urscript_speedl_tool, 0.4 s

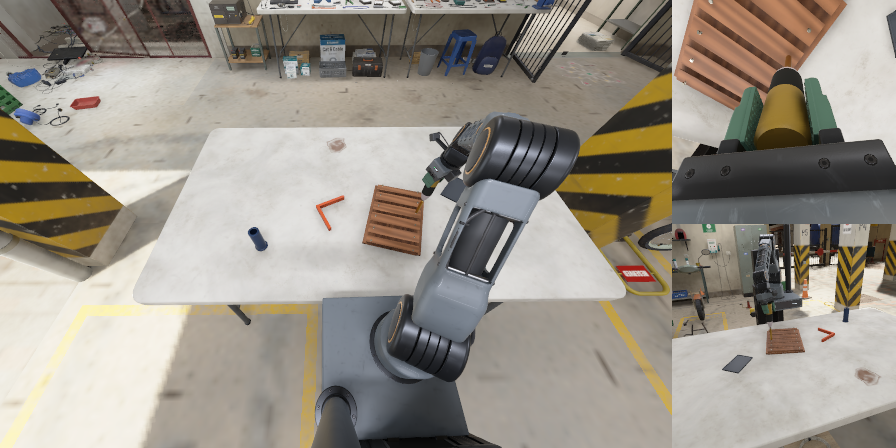R 332 555 551, -13 97 21, 87 1 50, 38. Base. Camera 774, 0 83 55, 100 0 0

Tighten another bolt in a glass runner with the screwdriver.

speedl(in_tool([-0.001, 0.004, 0.003, -0.01, 0.00, 0.00]), a=5)
rq_move(180)
set_base([0.000, 0.000, 0.000])
